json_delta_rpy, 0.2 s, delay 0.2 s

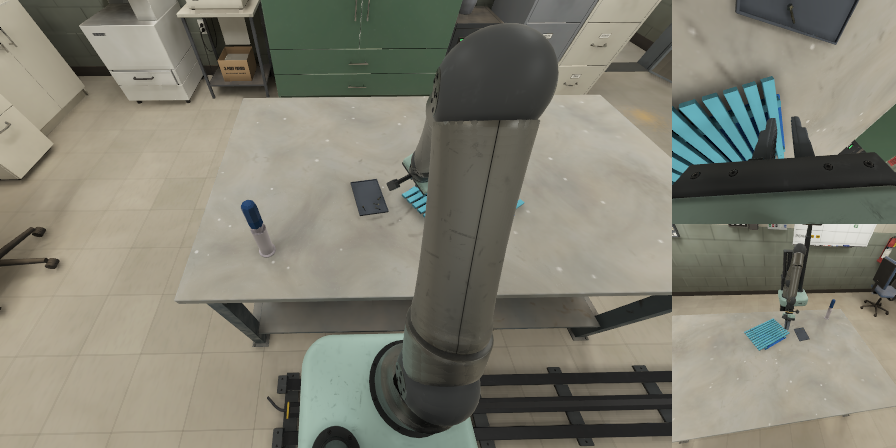R 581 -113 83, 53 -19 -83, 77 51 38, 18. Base. Camera 4 149 673, 57 -1 -82, -2 -100 0

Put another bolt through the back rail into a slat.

{"arm": {"position": {"x": -1.3, "y": 15.6, "z": -3.3}, "rotation": {"roll": -5.1, "pitch": -0.1, "yaw": 2.3}}}
